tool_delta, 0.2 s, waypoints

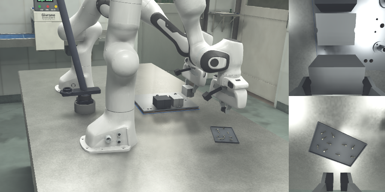R 344 474 1258, 0 100 0, -37 0 93, 10. L 249 490 1598, -20 98 -6, -29 -1 96, 66. Camera 591, 1 32 95, 100 -3 0

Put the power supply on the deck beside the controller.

R500500500500500500500 L494500527501500499490
